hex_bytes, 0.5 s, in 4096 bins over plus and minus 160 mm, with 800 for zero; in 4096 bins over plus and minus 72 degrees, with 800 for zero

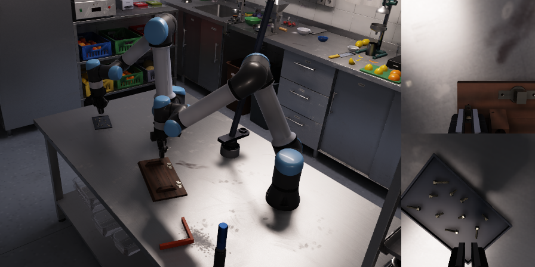R -517 1065 2079, 8 100 4, -89 5 46, 7. L -133 1083 1680, 1 100 0, 35 0 -94, 7. Camera 1892, 3 50 87, 100 -5 0

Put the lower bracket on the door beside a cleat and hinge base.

7CE85D8CC7E57FC836E638007FF800800800800FFF
